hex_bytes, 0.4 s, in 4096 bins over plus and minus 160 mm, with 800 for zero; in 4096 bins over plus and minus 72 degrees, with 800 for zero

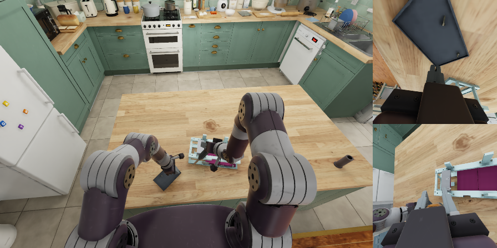R 105 710 455, -35 69 63, 92 39 8, 35. L -59 910 397, 35 94 3, -9 0 100, 2. Base. Camera 955, 0 76 65, 100 0 0

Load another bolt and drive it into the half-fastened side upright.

72876A8978867F3885BA1800800800800800800FEF800800800
